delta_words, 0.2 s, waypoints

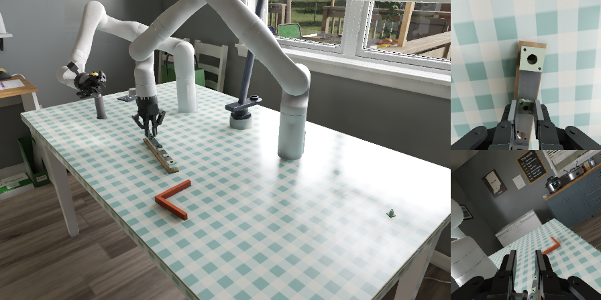R -462 336 1204, 65 -8 -75, -61 53 -58, 22. L -292 516 1217, 1 100 -1, 82 0 57, 18. Camera 1339, 0 44 90, 100 1 0

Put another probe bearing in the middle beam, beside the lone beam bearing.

R right 0 tipaway 0 L down 2 tipaway 0 close 18
